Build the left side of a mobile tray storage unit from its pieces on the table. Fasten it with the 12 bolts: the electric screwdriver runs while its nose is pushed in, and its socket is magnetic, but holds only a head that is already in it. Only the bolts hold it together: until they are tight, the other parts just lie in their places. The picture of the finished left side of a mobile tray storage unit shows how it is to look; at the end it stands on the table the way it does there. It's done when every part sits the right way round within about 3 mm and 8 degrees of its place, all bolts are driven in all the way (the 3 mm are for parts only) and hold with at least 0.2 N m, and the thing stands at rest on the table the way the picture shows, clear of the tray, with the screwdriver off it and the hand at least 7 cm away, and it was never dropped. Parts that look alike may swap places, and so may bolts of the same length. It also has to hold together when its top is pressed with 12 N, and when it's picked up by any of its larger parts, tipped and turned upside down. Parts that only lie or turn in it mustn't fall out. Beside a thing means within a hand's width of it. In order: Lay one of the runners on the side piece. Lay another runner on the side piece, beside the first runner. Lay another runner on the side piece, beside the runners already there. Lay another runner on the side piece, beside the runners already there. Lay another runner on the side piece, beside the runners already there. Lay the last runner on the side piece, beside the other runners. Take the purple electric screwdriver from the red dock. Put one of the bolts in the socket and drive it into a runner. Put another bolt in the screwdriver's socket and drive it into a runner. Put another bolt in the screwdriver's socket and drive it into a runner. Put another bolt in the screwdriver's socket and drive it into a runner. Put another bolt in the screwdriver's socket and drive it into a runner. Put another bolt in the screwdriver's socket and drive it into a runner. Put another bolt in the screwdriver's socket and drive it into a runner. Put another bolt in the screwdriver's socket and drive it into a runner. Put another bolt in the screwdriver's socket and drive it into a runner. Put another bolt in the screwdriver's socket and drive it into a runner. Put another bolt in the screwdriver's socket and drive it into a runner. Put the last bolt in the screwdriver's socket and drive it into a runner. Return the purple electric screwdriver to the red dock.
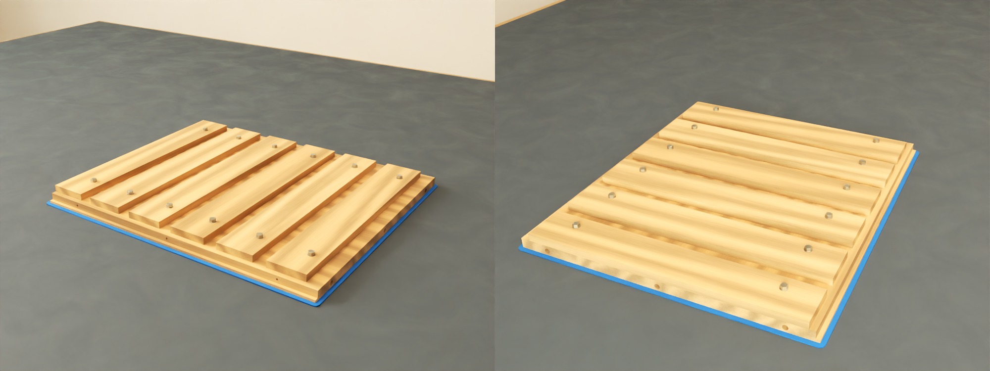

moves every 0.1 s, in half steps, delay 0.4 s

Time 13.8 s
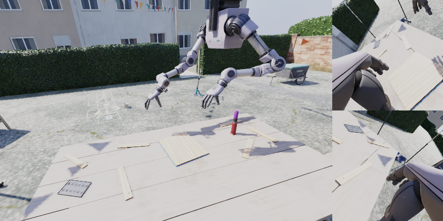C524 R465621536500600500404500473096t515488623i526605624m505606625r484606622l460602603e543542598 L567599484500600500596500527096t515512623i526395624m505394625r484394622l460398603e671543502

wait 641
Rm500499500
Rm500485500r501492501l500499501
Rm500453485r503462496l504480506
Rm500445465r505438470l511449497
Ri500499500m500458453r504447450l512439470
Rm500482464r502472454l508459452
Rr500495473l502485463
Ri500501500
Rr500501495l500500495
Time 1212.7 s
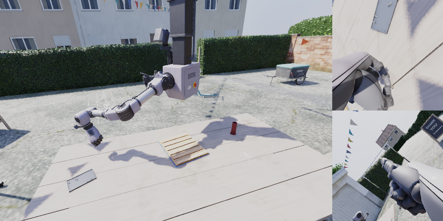C524 R430589655484496401402494516000t565595580i521535564m505531559r489529555l473539568e521632655 L369661486525576560469447579000t516459608i521448609m505456567r488459560l473461554e429596458

R473510452502488500500 L510504601534524506500
R473510450502488500500 L512504604534524506500
R476510455502488500500 L513504600534524506500
R477510457502490500500 L513504600533524508500
R478514462502492499500 L512502602533524510500
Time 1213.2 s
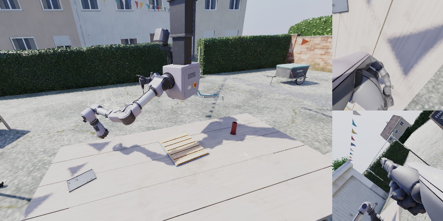C524 R423592643494496400400494506000t565595580i521535564m505531559r489529555l473539568e511632646 L372661513538557573489425565000t516459608i521448609m505456567r488459560l473461554e429607465

R480514462502492499500 L514502604533522510500
R480514464502492500500 L515502607535522509500
R484512471502494500500 L519504606534520510500
R488514481502496500500 L523506609532520512500
R493514488502496500500 L524506605532520512500
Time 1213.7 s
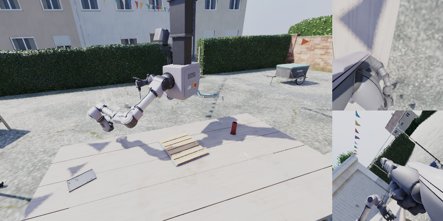C524 R417596632503496400400494497000t565595580i521535564m505531559r489529555l473539568e503631637 L376661540551538577506409541000t516459608i521448609m505456567r488459560l473461554e429619476

R494514490 L521504606534520512500
R496508493 L519504606534520512500
R499508496 L523502607534518514500
R500506500 L529504608534518514500
R501506502 L530504604534518514500
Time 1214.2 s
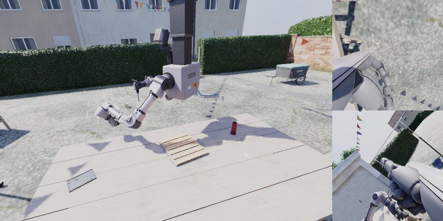C524 R415599628507497400400494493000t565595580i521535564m505531559r489529555l473539568e500631634 L383661567563521575521403509000t516459608i521448609m505456567r488459560l473461554e432631493

L530504604535516517500
L532502607537516517500
L535500601535516517500
L539500602537514517500
L539498600536512519500
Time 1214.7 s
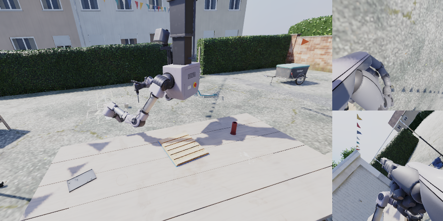C524 R415601627507497400400494493000t565595580i521535564m505531559r489529555l473539568e500631633 L391662594573507568532409475000t516459608i521448609m505456567r488459560l473461554e437640513

L543500601536512519500
L543500601538512520500
L543498601538512520500
L541496594536510519500
L540496590536508519500
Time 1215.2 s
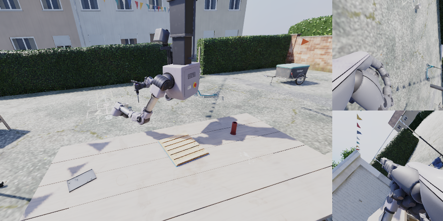C524 R415601627507497400400494493000t565595580i521535564m505531559r489529555l473539568e500631633 L401661617581499559539426445000t516459608i521448609m505456567r488459560l473461554e443643532

L532494570531506516500
L526490552524504512500
L515490532515502508500
L506492516505500503500
hold
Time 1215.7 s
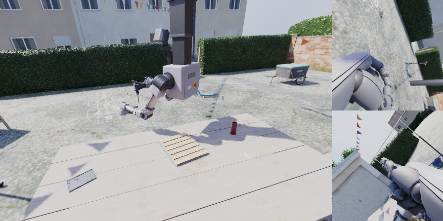C524 R415601628507497400400494493000t565595580i521535564m505531559r489529555l473539568e500631633 L412660641587494550542455421000t516459608i521448609m505456567r488459560l473461554e447639549

hold
hold
hold
hold
B500499502
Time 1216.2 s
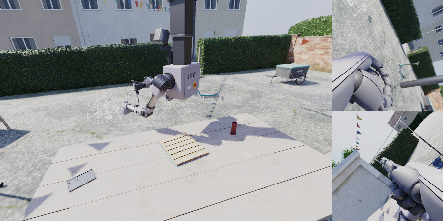C524 R415601627507497400400494493000t565595580i521535564m505531559r489529555l473539568e500631633 L415658645587494549543462418000t516459608i521448609m505456567r488459560l473461554e447638552

B499496511
B498491526
B497485543
B497480557
B496477566
L500498502502500500500 B496475572
B496474573
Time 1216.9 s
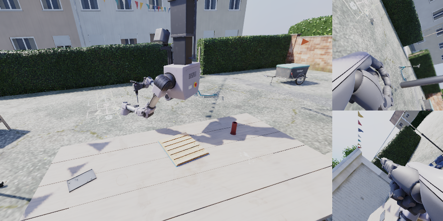C524 R413601622514497401401494486000t565595580i521535564m505531559r489529555l473539568e498631633 L411658639584494554548462421000t516459608i521448609m505456567r488459560l473461554e450638549

B496476568
B497479560
B498484547
B498489532
B499495516
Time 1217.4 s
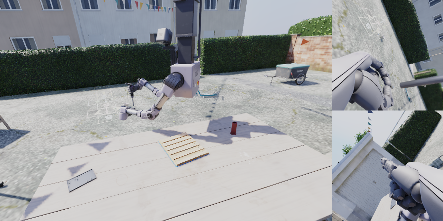C524 R409601599540497408408494460000t565595580i521535564m505531559r489529555l473539568e488631633 L403658616566494575568463437000t516459608i521448609m505456567r488459560l473461554e463638539

B498497510
B496495519
B492489536
B490484552
B487481563
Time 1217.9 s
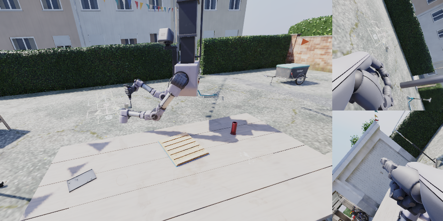C524 R409601592548497412412494453000t565595580i521535564m505531559r489529555l473539568e484631632 L401658608559493580573463443000t516459608i521448609m505456567r488459560l473461554e470638536

B486479571
B486478573
B487479570
B488481562
B489484551
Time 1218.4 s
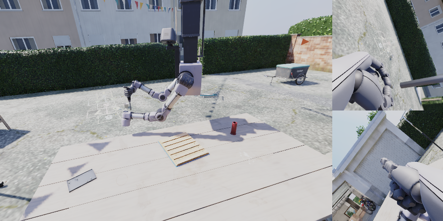C524 R415601571565497424424494435000t565595580i521535564m505531559r489529555l473539568e481631627 L405658585541494591584462460000t516459608i521448609m505456567r488459560l473461554e484638530

L500500500 B492489536
B496495519
B498498510
B496498516
B491495532
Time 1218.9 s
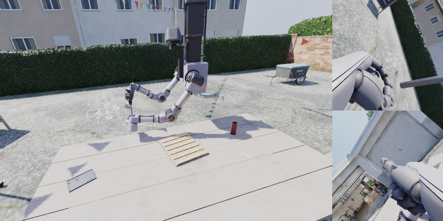C524 R425601556578497437437494423000t565595580i521535564m505531559r489529555l473539568e479631622 L411658568524494597589462475000t516459608i521448609m505456567r488459560l473461554e502638528

B485491549
B481488561
B480486569
B479486572
B479486571
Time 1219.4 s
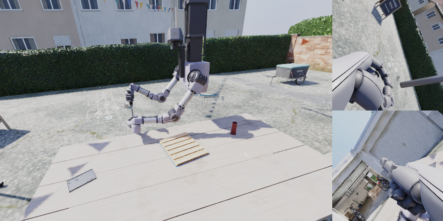C524 R433601545584497446446494416000t565595580i521535564m505531559r489529555l473539568e479631618 L418658555513494599592463486000t516459608i521448609m505456567r488459560l473461554e511638526

B481487564
Li500504497 B484489556
B488492541
R496498499 B493496526
B497498512
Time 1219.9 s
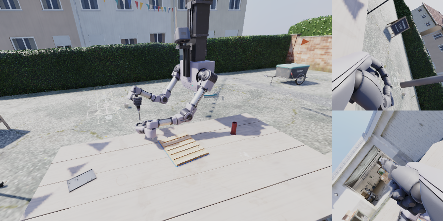C524 R454601528594496467467494406000t565595580i521535564m505531559r489529555l473539568e483631608 L438658534490494599592462507000t516459608i521448609m505456567r488459560l473461554e536639527

B496500513
B491499525
B485498542
B480497557
B476496568
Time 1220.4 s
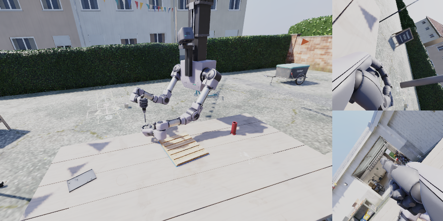C524 R463601522597497476476494403000t565595580i521535564m505531559r489529555l473539568e485631604 L447658527480493598591463516000t516459608i521448609m505456567r488459560l473461554e546639529

B474496572
B474495572
B477496568
B480496559
B484498546
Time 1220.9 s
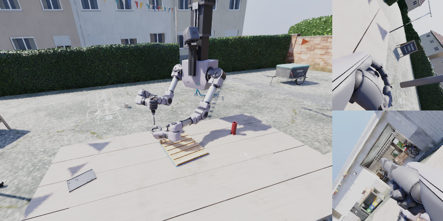C524 R494601509600497499499494400000t565595580i521535564m505531559r489529555l473539568e494631595 L476658510459494591585462536000t516459608i521448609m505456567r488459560l473461554e569638534

B490499529
B496500513
hold
hold
hold
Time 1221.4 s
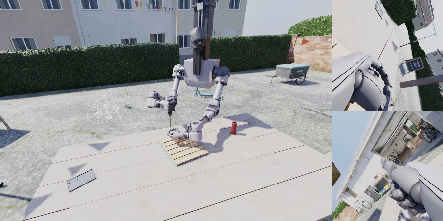C524 R518601505599496516516494401000t565595580i521535564m505532559r489529555l473539568e504631589 L500659503444494583578462550000t516459608i521448609m505456567r488459560l473461554e590639543

hold
hold
hold
hold
hold
